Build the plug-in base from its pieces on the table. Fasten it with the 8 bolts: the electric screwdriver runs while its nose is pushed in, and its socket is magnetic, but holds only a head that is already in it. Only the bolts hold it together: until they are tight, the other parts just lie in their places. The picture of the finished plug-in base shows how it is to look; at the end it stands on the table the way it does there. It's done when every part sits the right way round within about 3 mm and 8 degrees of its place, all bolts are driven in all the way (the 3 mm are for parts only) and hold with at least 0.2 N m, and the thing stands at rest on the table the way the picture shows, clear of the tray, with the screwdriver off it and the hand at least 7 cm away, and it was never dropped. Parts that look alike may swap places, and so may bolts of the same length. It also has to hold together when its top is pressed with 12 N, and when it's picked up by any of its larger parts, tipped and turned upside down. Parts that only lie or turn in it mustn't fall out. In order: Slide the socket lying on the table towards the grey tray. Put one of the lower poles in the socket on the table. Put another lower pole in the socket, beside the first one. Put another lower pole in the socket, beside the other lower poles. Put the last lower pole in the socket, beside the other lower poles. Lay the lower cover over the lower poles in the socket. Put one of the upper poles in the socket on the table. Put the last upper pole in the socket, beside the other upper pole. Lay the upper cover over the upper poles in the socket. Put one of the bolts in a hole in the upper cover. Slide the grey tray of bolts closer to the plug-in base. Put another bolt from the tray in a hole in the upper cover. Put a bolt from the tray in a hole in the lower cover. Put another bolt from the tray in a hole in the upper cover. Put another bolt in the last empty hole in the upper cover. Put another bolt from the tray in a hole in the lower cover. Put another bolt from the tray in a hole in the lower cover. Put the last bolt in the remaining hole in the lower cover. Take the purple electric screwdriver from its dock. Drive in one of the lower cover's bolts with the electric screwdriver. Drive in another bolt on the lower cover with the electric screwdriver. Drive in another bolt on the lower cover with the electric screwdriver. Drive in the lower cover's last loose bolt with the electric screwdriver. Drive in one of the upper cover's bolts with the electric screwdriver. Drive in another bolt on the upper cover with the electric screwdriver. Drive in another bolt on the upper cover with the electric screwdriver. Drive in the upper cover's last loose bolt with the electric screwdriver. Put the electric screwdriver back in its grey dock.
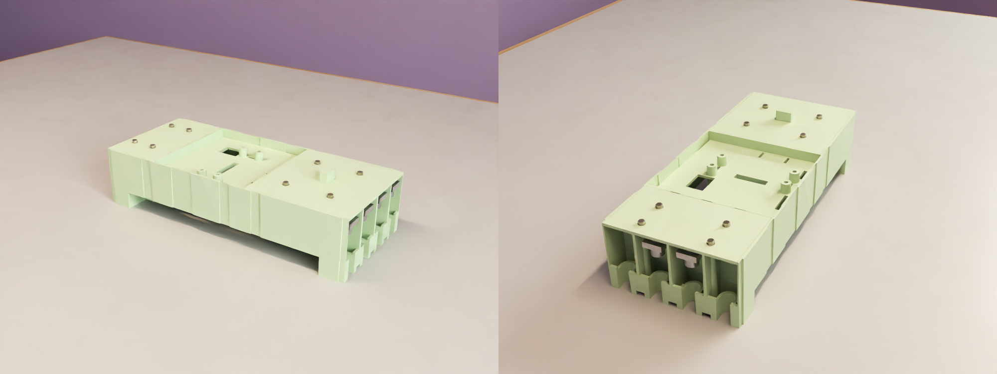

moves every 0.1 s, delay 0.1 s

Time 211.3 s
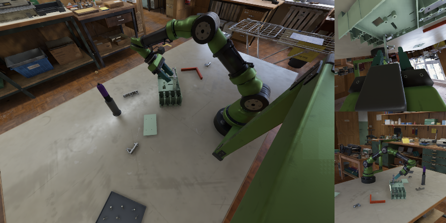C556 R509600376569571486528492596037e535534352

R493475502510504504500
R492474502512504505500
R491473501513504506500
R491472501513505506500
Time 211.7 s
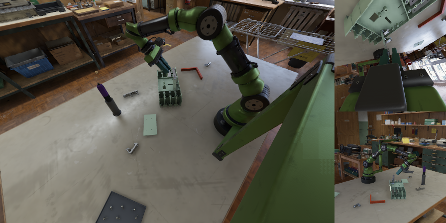C556 R505589377563577494534479592013e537530348

R491473502514506507500
R491476502514506507500
R490478501514506507500
R491479502514506507500
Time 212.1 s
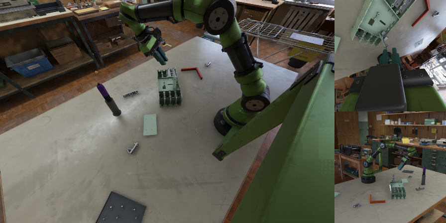C556 R501578378554584506545465582013e540524343

R492481502514506507500
R493483501514506507500e508492495
R493485500513506507500
R494486499513506508500
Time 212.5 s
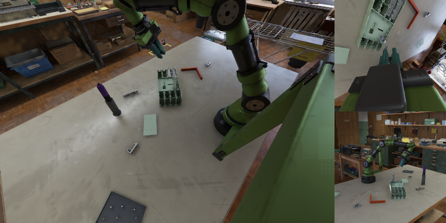C556 R498570378546587519556454569013e543521340

R494487498514506508500
R495489498514506507500
R496491498514506507500
R497492499514506507500
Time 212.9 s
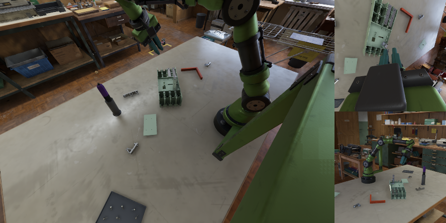C556 R495564378539586534568449553013e547517336

R498493498514506507500
R499495497514506507500
R499497496514505507500
R500498496514505507500
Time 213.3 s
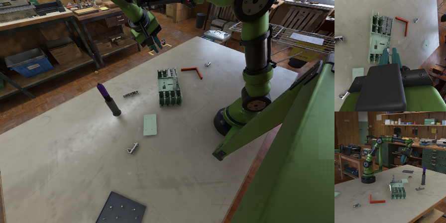C556 R494562377533581548577447535013e551514332

R501500495514505507500
R502502495514505507500
R503504495515505507500
R504505495515505507500
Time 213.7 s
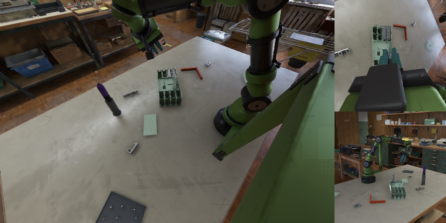C556 R495562374529572563585450518013e554511328

R505506494515505507500
R506508494515504506500
R507510493515504506500
R507511493515504507500
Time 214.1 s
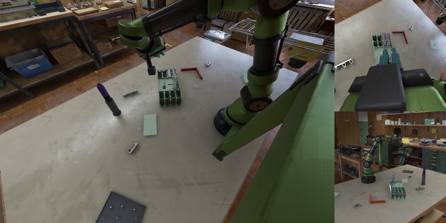C556 R497565372527559576590457501013e556510325

R508513493516504506500
R509515492516503506500
R510517491516503506500
R511519491516503506500
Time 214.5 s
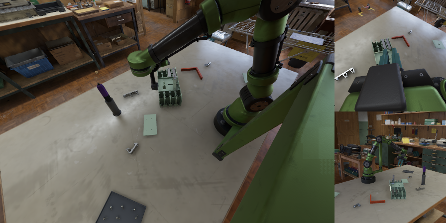C556 R501571368526542587594468487013e555510322

R511520491516502506500
R511521490516501506500
R511523490516501506500
R511525490517501506500
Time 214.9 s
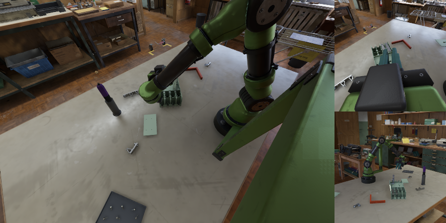C556 R506580364526521594596481478013e548514319

R512528490517501506500
R512531491516500506500
R511528496513499505500
R509522502509500504500
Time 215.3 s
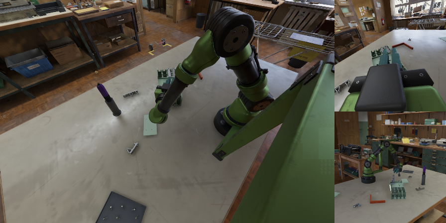C556 R511593360525499597597495475013e536524313

R507513506505500502500
R505505507e495504507
R502501506500500500500
hold
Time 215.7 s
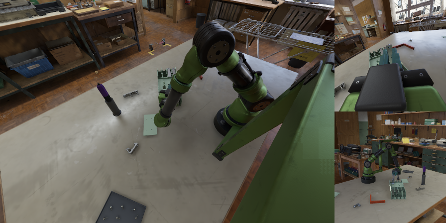C556 R514598363525493597597500475013e530530314

hold
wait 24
R500500501
R500500503
R501499506
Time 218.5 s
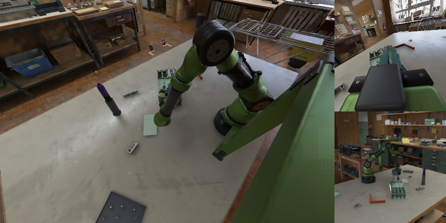C556 R514598363525494597597500475013e530530315

R501498509499500501500
R501499511
R501499510499500500500
R501499508499500500500
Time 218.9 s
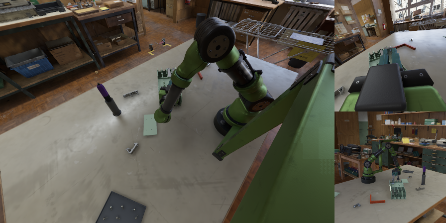C556 R514597367525495597597500475013e531529317

R501500506
R500500504
R500500503
hold
